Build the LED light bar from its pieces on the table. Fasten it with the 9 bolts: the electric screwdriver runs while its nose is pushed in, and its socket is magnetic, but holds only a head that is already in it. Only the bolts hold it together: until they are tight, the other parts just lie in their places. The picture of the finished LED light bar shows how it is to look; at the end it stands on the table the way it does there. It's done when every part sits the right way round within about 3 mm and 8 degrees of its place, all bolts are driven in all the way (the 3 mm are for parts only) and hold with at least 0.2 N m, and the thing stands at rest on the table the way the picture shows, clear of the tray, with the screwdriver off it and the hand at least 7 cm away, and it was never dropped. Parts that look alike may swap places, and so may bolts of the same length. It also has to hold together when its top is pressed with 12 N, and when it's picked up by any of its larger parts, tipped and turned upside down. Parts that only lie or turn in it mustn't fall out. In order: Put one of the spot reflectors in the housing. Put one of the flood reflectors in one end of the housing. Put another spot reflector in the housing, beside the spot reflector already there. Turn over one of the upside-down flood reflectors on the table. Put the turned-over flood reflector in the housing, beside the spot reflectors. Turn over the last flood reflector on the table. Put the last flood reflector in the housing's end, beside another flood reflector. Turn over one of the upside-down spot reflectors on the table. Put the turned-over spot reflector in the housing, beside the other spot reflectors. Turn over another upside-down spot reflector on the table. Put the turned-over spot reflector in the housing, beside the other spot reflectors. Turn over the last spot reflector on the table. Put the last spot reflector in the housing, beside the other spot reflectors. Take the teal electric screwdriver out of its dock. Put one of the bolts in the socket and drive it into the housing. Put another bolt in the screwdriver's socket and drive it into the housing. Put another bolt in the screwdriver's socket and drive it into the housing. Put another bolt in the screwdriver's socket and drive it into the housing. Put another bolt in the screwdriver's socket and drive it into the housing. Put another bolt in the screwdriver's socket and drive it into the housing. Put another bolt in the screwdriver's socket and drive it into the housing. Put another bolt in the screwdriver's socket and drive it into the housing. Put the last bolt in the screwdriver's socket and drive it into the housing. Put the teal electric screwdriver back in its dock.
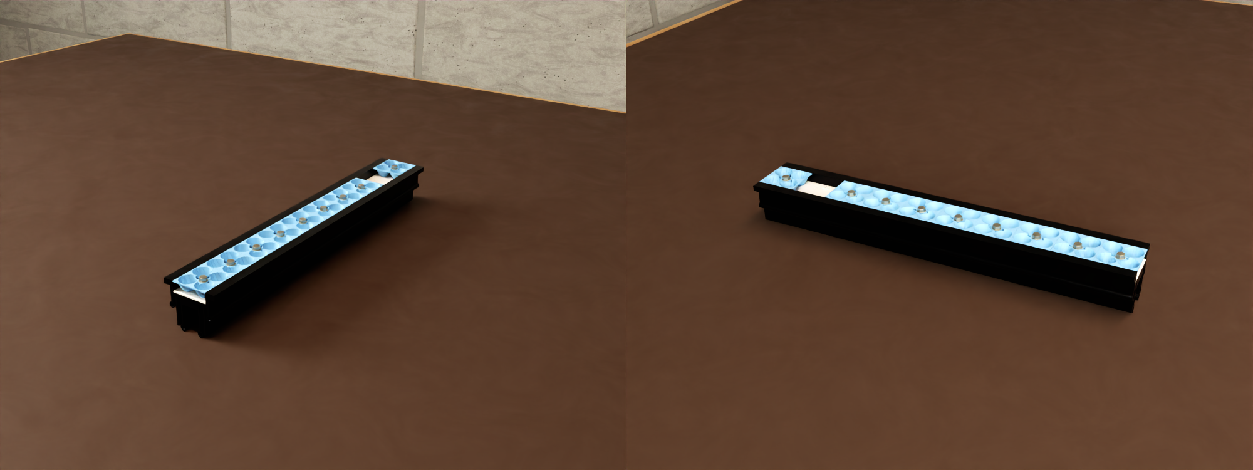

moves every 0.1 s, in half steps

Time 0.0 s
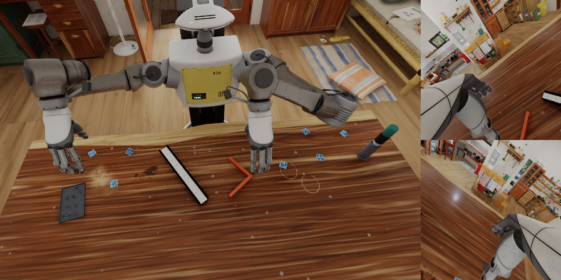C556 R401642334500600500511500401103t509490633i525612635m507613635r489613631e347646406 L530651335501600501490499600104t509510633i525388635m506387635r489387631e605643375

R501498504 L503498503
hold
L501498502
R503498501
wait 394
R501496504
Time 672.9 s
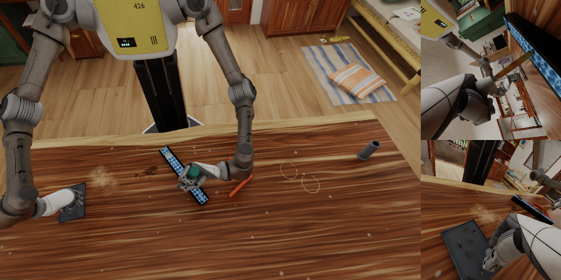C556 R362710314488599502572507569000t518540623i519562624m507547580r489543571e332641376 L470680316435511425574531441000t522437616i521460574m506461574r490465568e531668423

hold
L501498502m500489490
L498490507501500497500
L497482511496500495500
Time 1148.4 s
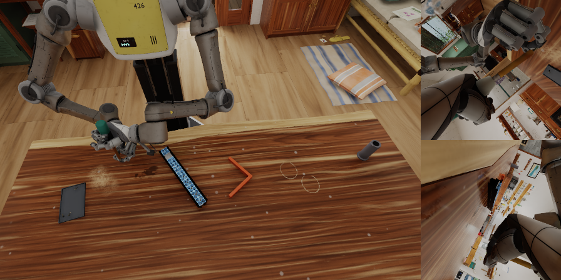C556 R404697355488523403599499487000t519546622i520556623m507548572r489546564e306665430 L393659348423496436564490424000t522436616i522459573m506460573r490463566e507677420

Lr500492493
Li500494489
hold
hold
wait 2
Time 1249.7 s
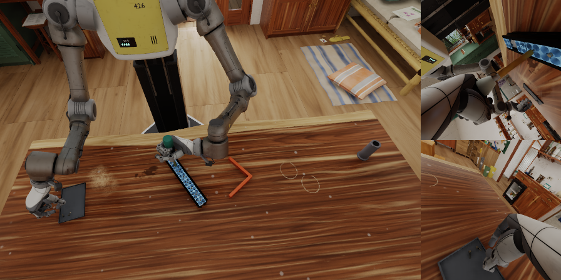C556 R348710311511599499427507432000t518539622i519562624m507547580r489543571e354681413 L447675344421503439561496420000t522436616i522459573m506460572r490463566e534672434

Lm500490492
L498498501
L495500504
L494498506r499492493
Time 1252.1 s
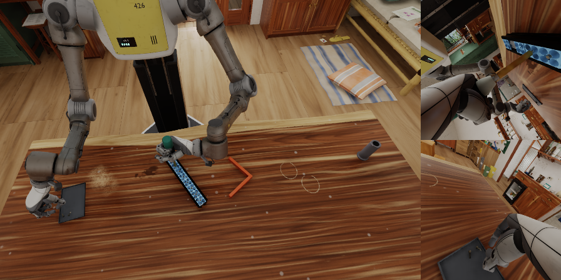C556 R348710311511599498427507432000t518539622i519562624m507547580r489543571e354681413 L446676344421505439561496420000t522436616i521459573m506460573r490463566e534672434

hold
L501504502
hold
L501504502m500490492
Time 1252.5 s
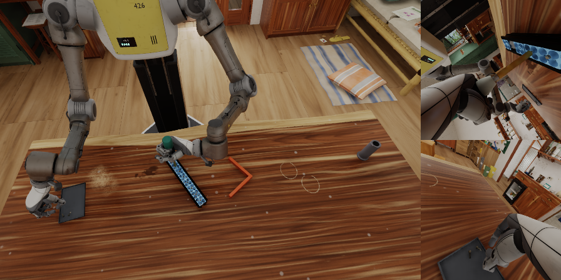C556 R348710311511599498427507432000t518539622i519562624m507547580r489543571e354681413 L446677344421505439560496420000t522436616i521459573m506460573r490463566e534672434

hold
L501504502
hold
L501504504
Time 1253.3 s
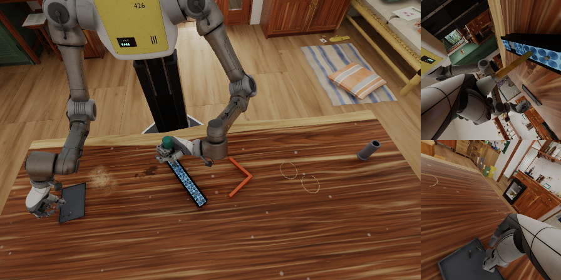C556 R348710311511599498427507432000t518539622i519562624m507547580r489543571e354681413 L446677345421505439560496420000t522436616i521459573m505460573r490463566e534672434

hold
hold
L501504502
Lm500490491
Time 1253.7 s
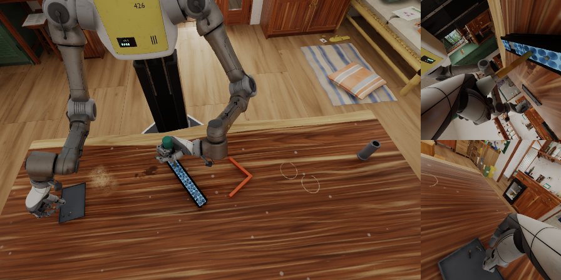C556 R348710311511599499427507432000t518539622i519562624m507547580r489543571e354681413 L446677345421505439560496420000t522436616i521459573m505460573r490463566e534672434

L503504501r499492494
hold
Lm501490492
L501504502
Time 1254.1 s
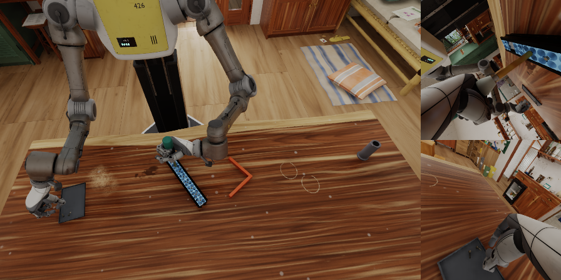C556 R348710311511599498427507432000t518539622i519562624m507547580r489543571e354681413 L446677344421505439560496420000t522436616i521459573m506460572r489463566e534672434

Li501494490
hold
Lr500492493
hold
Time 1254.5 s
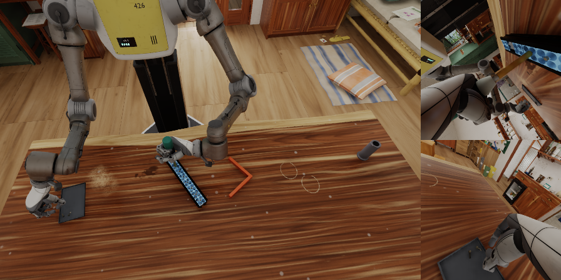C556 R348710311511599499427507432000t518539622i519562624m507547580r489543571e354681413 L446678344421505439560496420000t522436616i522459573m506460573r490463566e534672434

hold
Lm500490492
hold
hold
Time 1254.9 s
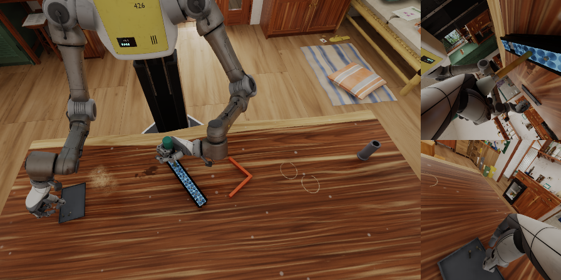C556 R348710311511599499427507432000t518539622i519562624m507547580r489543571e354681413 L446678344421505439561496421000t522436616i522459573m506460572r490463566e534672434

hold
hold
hold
Lm499490492
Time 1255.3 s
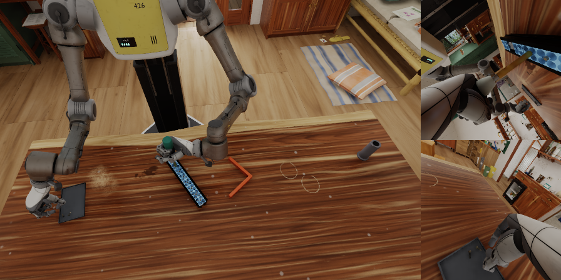C556 R348710311511599499427507432000t518539622i519562624m507547580r489543571e354681413 L446678344421505439560496420000t522436616i522459573m506460572r490463566e534672434

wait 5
Lr499492494
hold
Li500494489
Lm500490491
hold
hold
Lm501490492
hold
Lr499492493
hold
hold
L503500501
L505494503
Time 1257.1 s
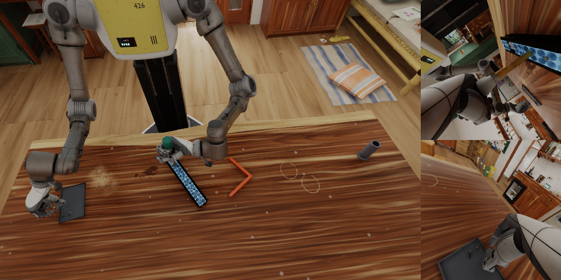C556 R348710311511599499427507432000t518539622i519562624m507547580r489543571e354681413 L446677344421505439561496420000t522436616i521459573m506460573r489463566e534672434

L505492503
L503494501r500492493
L507494496504500505500m500490491
L514496485514500510500
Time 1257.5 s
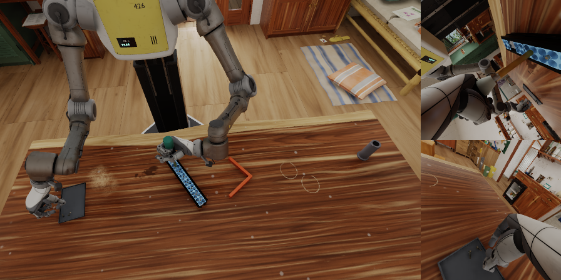C556 R348710311511599499427507432000t518539622i519562624m507547580r489543571e354681413 L447677344421503439561498421000t522436616i522459573m506460572r490463566e534672435

L518498477521500514500
L519502473524502516500m499490492
L519504473524502516500e487494471
L517506476526500517500
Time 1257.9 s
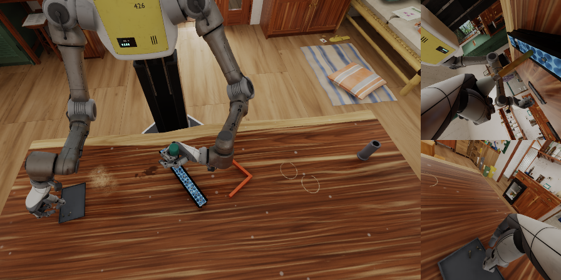C556 R348710311511599499427507432000t518539622i519562624m507547580r489543571e354681413 L451677339420503440559518422000t522436616i522459573m506460572r490463566e531672431

L518508477526500515500
L518510477524500516500
L512506484518500511500
Lr499492493
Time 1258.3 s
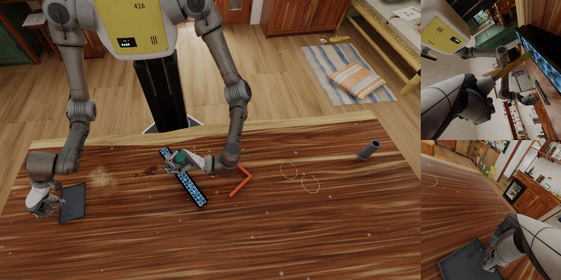C556 R348710311511599499427507432000t518539622i519562624m507547580r489543571e354681413 L454679334420503441556537426000t522436616i522459573m506460572r490463566e527672427

L501494502
L498488507e508494499
L494480514491500492500
L489472525481500485500
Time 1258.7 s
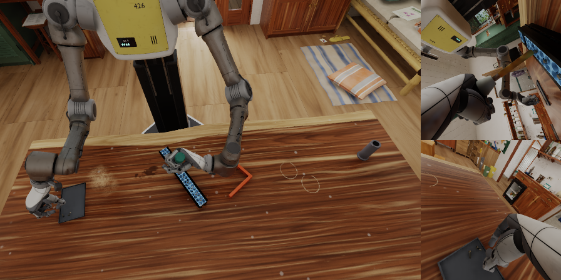C556 R348710311511599499427507432000t518539622i519562624m507547580r489543571e354681413 L454678334420504441556537426000t522436616i522459573m506460572r490463566e529672427

L486470536474500479500
L485474540472500477500
L485482540472500477500m500490492e528494523
L485488538472500479500
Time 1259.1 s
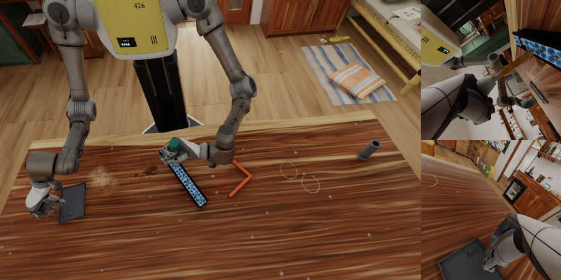C556 R348710311511599499427507432000t518539622i519562624m507547580r489543571e354681413 L451673342420503440560510421000t522436616i522459573m506460572r490463566e534671433

L486492530480500483500
L489494518488500489500
L493498511494500494500
hold
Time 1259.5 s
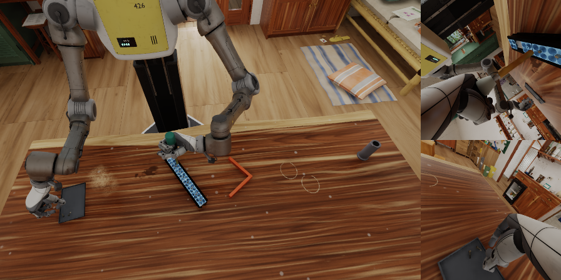C556 R348710311511599499427507432000t518539622i519562624m507547580r489543571e354681413 L449672346421503439561496421000t522436616i522459573m506460573r490463566e537671436

L499498503499502498500m501490491
hold
Li501494489
hold
hold
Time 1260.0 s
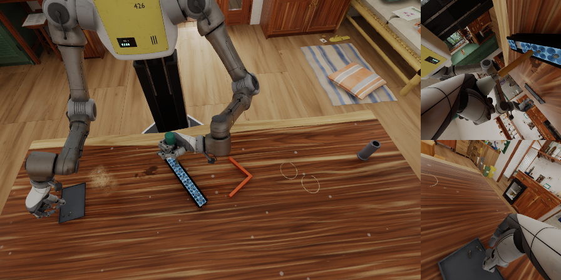C556 R348710311511599499427507432000t518539622i519562624m507547580r489543571e354681413 L449672346420503440560496420000t522436616i522459573m506460572r490463566e537671436

Lm500490492
hold
hold
hold
Lm499490492
hold
hold
hold
hold
Li500494489
hold
hold
hold
hold
hold
Lm500490492
hold
hold
hold
hold
hold
Lm501490491
hold
hold
hold
Lm500490492
hold
hold
hold
hold
Lr499492494
Lm499490492
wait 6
Lr499492493
Lm500490491
hold
hold
hold
hold
hold
Lm501490492
hold
hold
Lr500493493
hold
hold
hold
Lm500490491
hold
hold
Lm499490492
hold
hold
hold
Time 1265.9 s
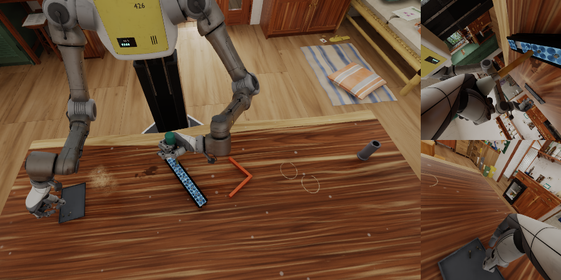C556 R348710311511599499427507432000t518539622i519562624m507547580r489543571e354681413 L449672346420503440560496420000t522436616i522459573m506460572r490463566e537671436

hold
hold
hold
hold
Lr499492493
hold
hold
Lm500490492
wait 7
Lm501490492
hold
hold
hold
hold
hold
Lm500490491
hold
hold
Lm499490492
hold
hold
hold
hold
hold
R502500499
R505508496
R508516493500498500500 Lr499492494
R510524491500496500500 Lm500490492
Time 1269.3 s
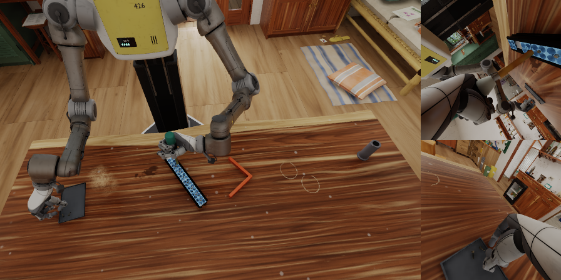C556 R350713309511599499428507431000t518539622i519562624m507547580r489543571e355681413 L449672346420503440560496420000t522436616i522459573m506460573r490463566e537671436

R510526491
R506520494497498499500 Li501494490
R504510499
hold
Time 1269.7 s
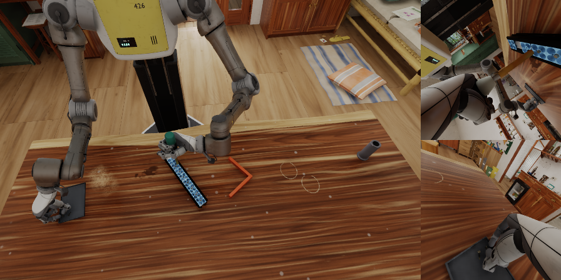C556 R351717308511599498429507430000t518539622i519562623m507547580r489543571e355681413 L449672346420503440560496420000t522436616i522459573m506460573r490463566e537671436

R499498503500500500500
R499498503
hold
Lr500492493
hold
Ri499500500 Lm501490491
hold
R501502504
R504502505
